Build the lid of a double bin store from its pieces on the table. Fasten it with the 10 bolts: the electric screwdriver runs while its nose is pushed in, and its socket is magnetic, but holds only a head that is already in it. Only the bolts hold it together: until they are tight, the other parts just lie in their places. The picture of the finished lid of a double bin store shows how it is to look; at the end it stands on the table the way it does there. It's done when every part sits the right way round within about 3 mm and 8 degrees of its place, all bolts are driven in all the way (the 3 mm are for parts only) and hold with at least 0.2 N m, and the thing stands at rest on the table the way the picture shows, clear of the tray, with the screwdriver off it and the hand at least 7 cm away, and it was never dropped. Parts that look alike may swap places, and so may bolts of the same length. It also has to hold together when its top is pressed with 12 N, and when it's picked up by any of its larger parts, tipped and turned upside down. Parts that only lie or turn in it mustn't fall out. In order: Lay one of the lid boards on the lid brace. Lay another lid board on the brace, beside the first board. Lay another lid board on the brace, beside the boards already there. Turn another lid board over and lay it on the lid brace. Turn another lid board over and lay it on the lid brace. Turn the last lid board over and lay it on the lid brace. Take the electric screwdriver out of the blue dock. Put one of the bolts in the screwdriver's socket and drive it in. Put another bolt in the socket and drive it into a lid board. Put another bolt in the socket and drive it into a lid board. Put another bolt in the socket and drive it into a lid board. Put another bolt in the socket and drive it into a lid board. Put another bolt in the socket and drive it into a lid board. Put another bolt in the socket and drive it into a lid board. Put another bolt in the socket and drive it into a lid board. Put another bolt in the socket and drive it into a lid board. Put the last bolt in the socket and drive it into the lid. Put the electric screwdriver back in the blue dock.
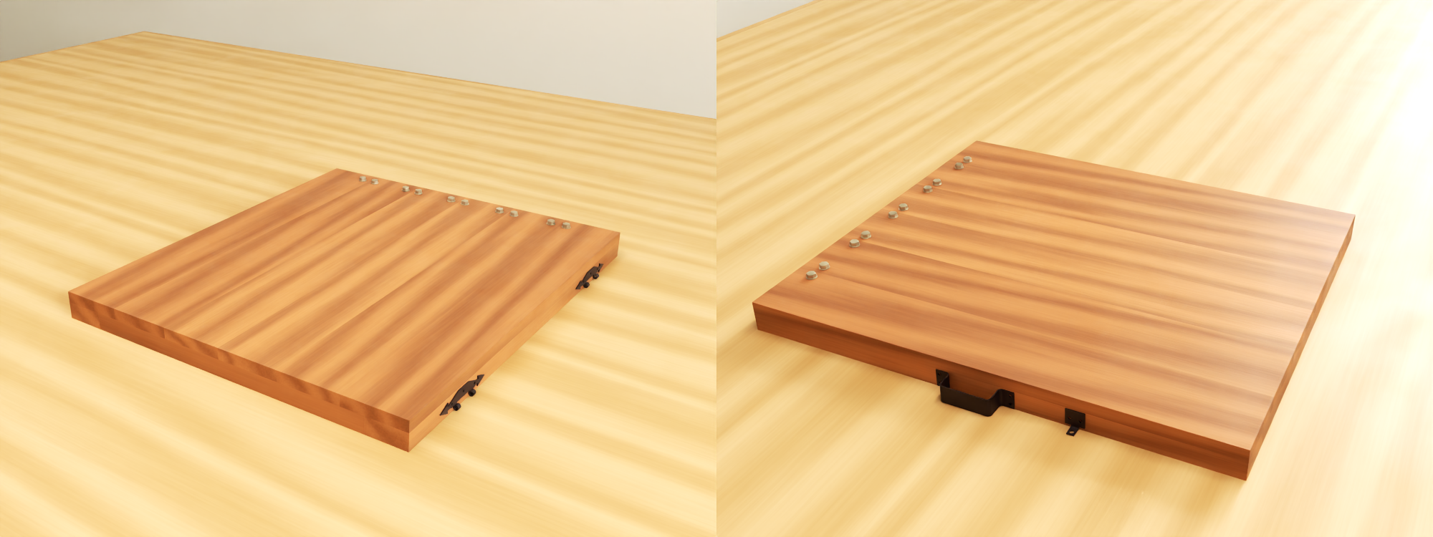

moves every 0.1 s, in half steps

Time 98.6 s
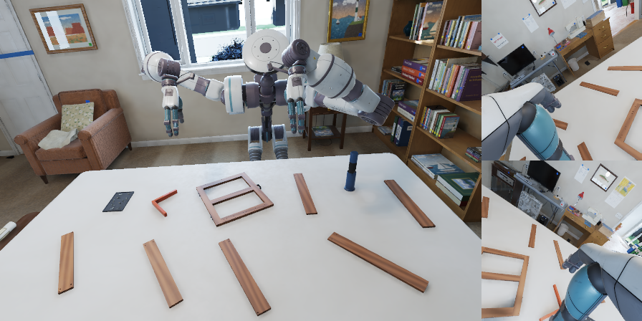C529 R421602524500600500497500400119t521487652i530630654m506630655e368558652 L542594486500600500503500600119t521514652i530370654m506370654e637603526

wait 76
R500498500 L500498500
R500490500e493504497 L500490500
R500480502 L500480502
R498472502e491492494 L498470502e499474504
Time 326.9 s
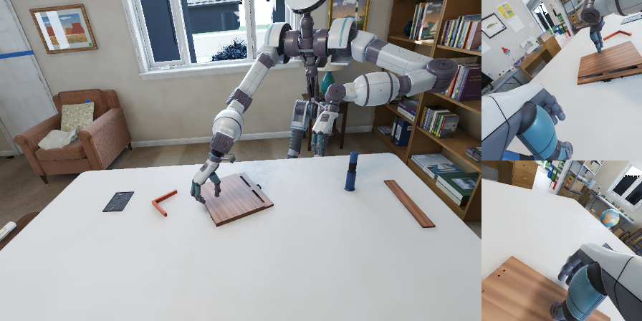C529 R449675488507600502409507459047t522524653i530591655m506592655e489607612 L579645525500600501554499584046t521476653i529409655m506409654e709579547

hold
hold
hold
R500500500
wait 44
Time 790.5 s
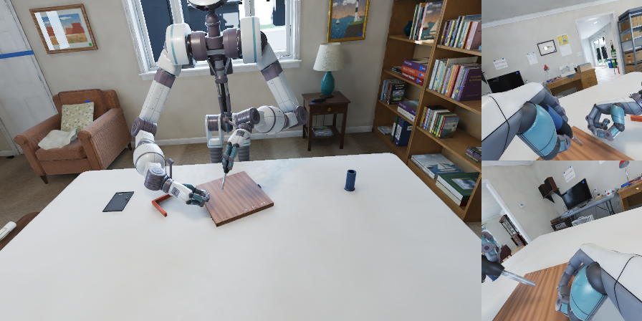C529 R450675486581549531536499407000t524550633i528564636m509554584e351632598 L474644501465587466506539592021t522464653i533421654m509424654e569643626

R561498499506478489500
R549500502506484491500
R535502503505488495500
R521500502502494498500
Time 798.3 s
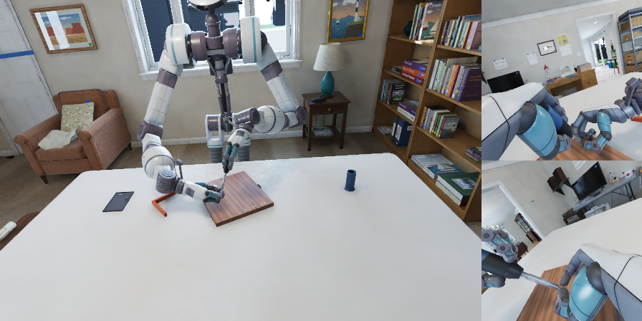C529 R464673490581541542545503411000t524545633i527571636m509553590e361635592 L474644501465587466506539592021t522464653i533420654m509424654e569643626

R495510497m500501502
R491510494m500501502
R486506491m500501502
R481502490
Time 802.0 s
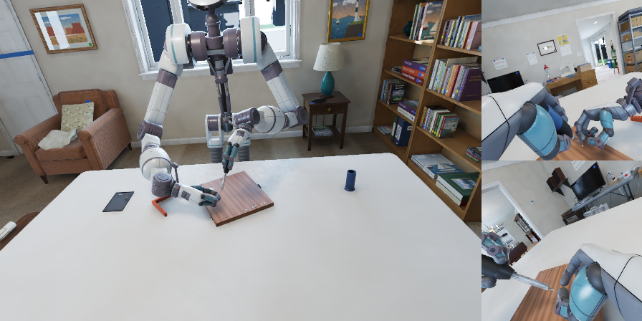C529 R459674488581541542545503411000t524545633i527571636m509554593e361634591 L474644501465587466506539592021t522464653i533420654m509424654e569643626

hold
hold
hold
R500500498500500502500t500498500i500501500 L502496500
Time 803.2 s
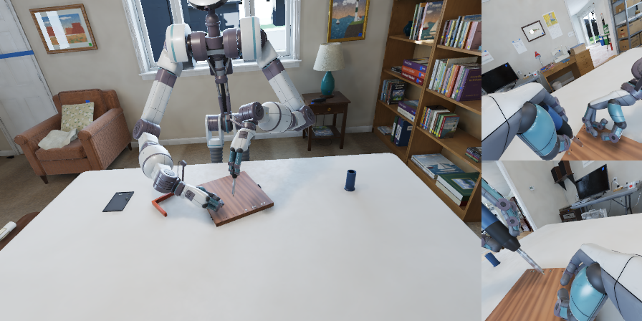C529 R463677478568563537546501411000t524543633i527573636m509554593e361629581 L484641483483597484517519597021t521464653i533421654m509424654e573635597

R530512477485500524500 L520514428522504479500
R527514482486500521500 L516518439519504482500
R520514488489498517500 L512520452514504487500
R512512491492500512500 L508520470508502490500
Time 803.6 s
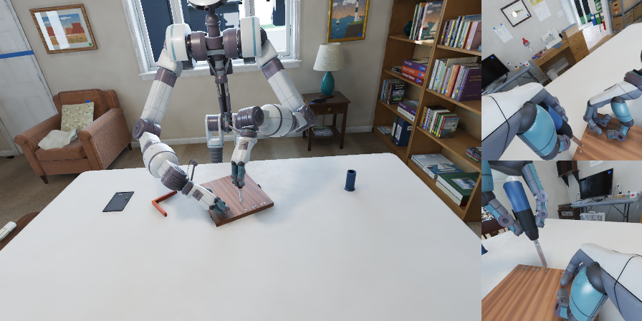C529 R468681474558575531547500412000t524543633i527573636m509554593e363627576 L487646471494600498521503598021t521464653i533421654m509424654e569629580

R507510496 L505512483
R504506501498500502500 L503506493
R502502502 Lt506469489
hold
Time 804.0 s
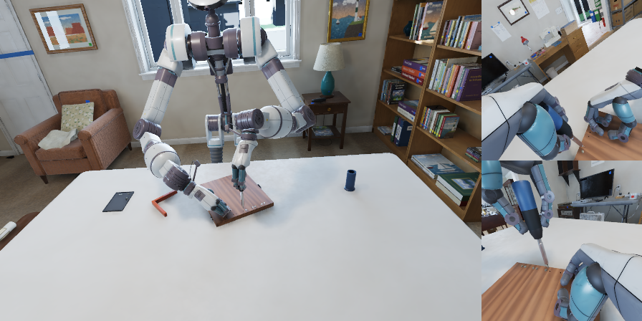C529 R469682474557576530547500412000t524543633i527573636m509554593e364627575 L488647470496600498521503598021t521464653i533420654m509424654e568629579

hold
hold
hold
hold
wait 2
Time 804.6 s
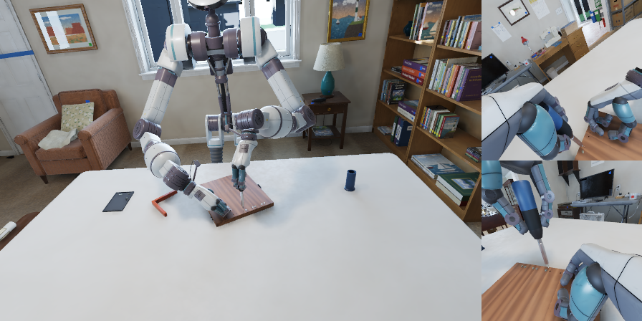C529 R469682474557576530547500412000t524543633i527573636m509554593e364627575 L488647470496600498521503598021t522464653i533420654m509424654e569629579

hold
hold
hold
hold
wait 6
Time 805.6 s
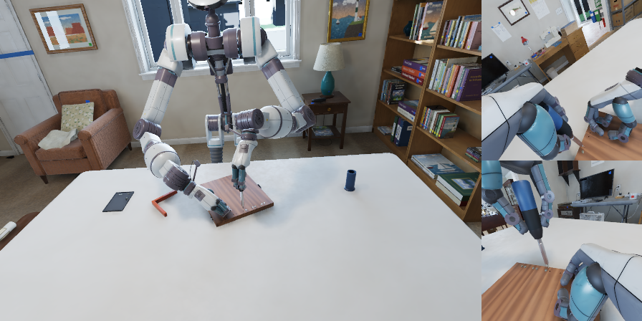C529 R469682474557576530547500412000t524543633i527573636m509554593e364627575 L488647470496600498521503598021t522464653i533420654m509424654e569629579

hold
hold
hold
hold
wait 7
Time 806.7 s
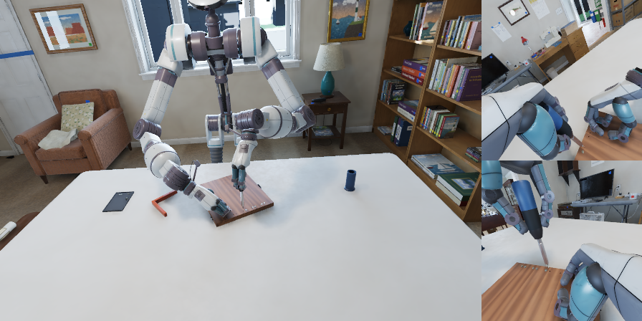C529 R469682474557576530547500412000t524543633i527573636m509554593e364627575 L488647470496600498521503598021t522464653i533420654m509424654e569629579

hold
hold
hold
hold
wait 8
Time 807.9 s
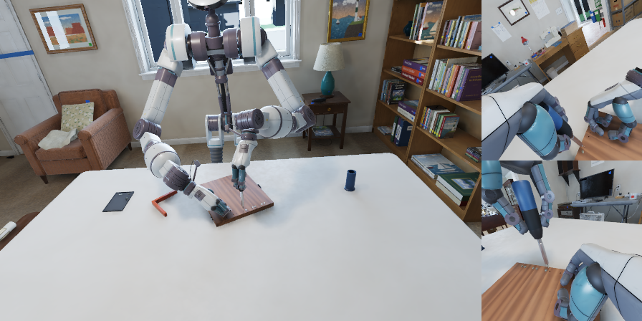C529 R469682474557576530547500412000t524543633i527573636m509554593e364627575 L488647470496600498521503598021t522464653i533420654m509424654e569629579

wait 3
L500502500
L500506500
L500510500
L500508500
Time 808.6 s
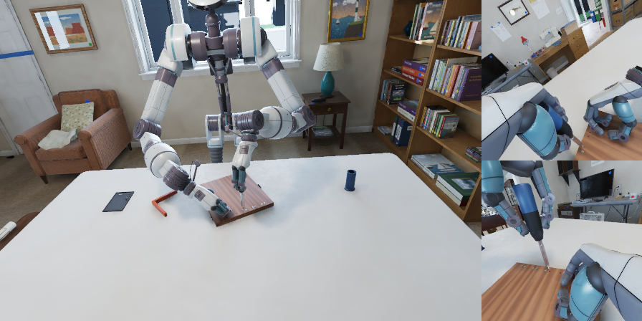C529 R469682474557576530547500412000t524543633i527573636m509554593e364627575 L488649469496600498521503598021t522464653i533420654m509424654e568629579

L498508500
L498508500
L500510502
L502510502
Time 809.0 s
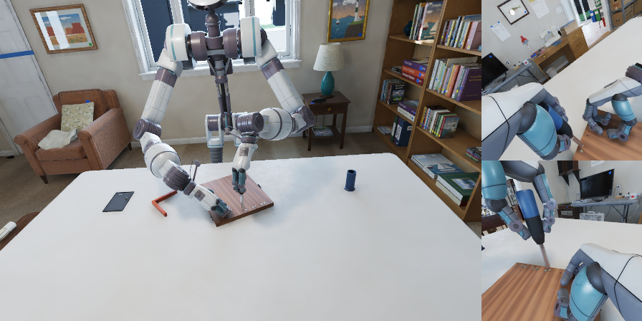C529 R469682474557576530547500412000t524543633i527573636m509554593e364627575 L488651469496600498521503598021t522464653i533420654m509424654e568630580

L500510500
L500508500
L500508500
L500510500
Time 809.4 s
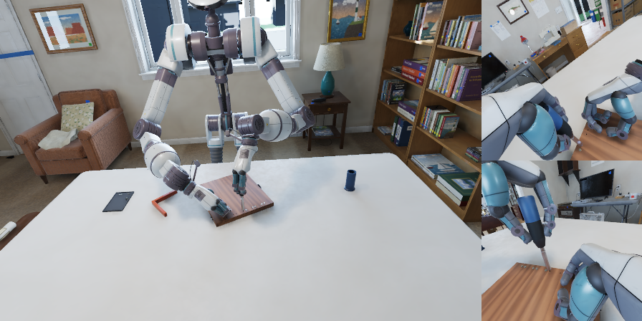C529 R469682474557576530547500412000t524543633i527573636m509554593e364627575 L488653469496600498521503598021t522464653i533420654m509424654e568630581

L500508500
L500498500m499509497
Lt506469489
hold
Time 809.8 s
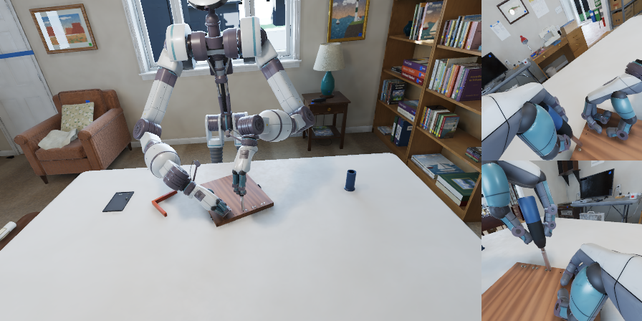C529 R469682474557576530547500412000t524543633i527573636m509554593e364627576 L488654469496600498521503598021t522464653i533420654m508424654e568630581

hold
hold
hold
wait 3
Lt505469489
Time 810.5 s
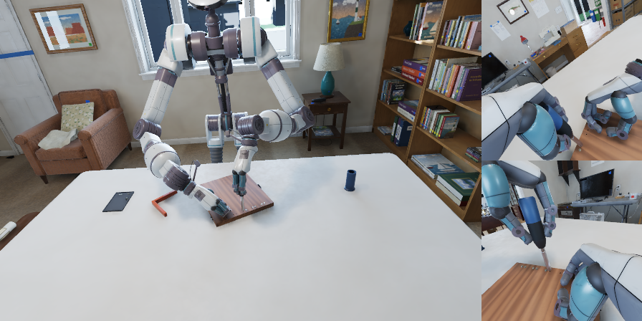C529 R469682474557576530547500412000t524543633i527573636m509554593e364627575 L488653469496600498521503598021t522464653i533420654m508424654e568630581

hold
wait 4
L500500502
L500504500
L500510500
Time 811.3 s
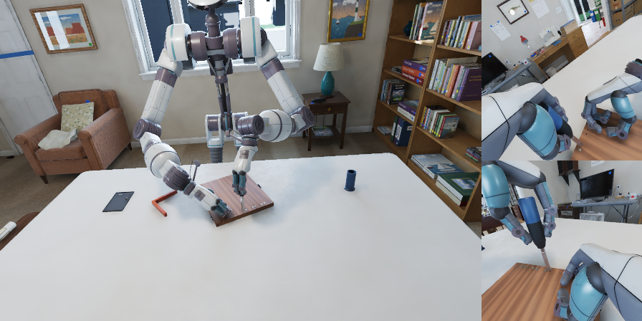C529 R469682474557576530547500412000t524543633i527573636m509554593e364627575 L488654469496600498521503598021t522464653i533420654m508424654e568630581

L500514500
L500514500
L500512500
hold
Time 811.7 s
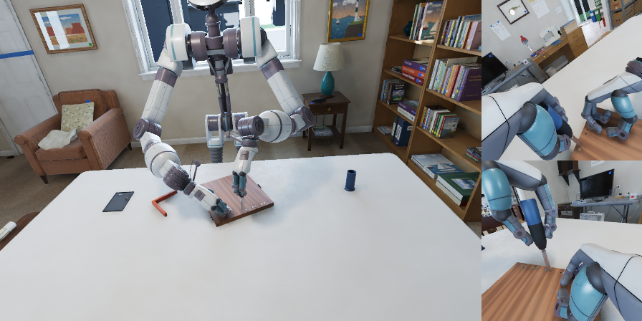C529 R469682474557576530547500412000t524543633i527573636m509554593e364627576 L488655469496600498521503598021t522464653i533420654m508424654e568631581

hold
hold
L500510500
hold
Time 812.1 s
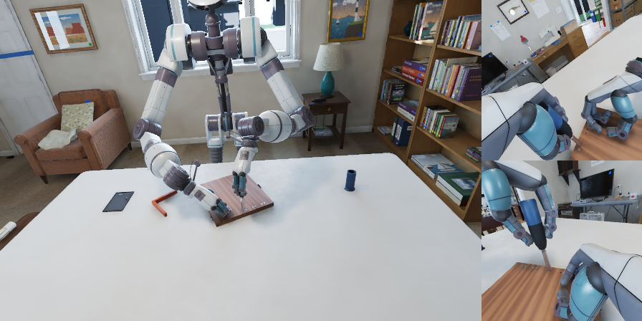C529 R469682474557576530547500412000t524543633i527573636m509554593e364627576 L488655469496600498521503598021t522464653i533420654m508424654e568631581

hold
L500510500
hold
L500510500
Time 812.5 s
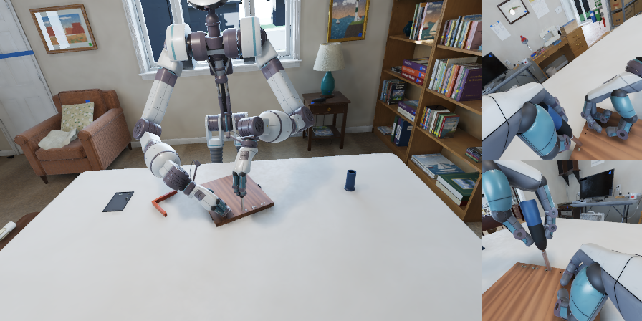C529 R469682474557576530547500412000t524543633i527573636m509554593e364627575 L488655469496600498521503598021t522464653i533420654m508424654e568631582

hold
L500510500
hold
L500510500
